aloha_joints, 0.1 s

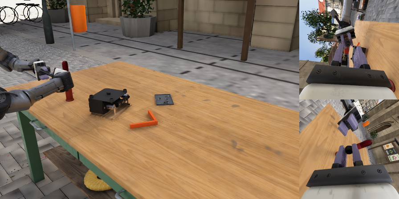R joints 2 52 -20 113 128 -60 33, 369 -208 950, 0 99 -16, 44 15 89, 19. L joints 30 25 -69 112 103 -19 25, 339 -111 948, 0 -100 0, 0 0 -100, 32. Torso joints 370. Base. Camera 78 -1546 1363, 50 78 -39, 84 -54 -2
[0.518, 0.440, -1.210, 1.960, 1.789, -0.330, 0.445, 0.34, 0.035, 0.914, -0.353, 1.976, 2.225, -1.053, 0.568, 0.20, 0.370, 0.000, 0.000, 0.000]

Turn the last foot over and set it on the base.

[0.519, 0.444, -1.211, 1.964, 1.786, -0.327, 0.449, 0.34, 0.267, 0.961, -0.463, 1.910, 2.019, -1.135, 0.650, 0.00, 0.370, 0.000, 0.000, 0.000]
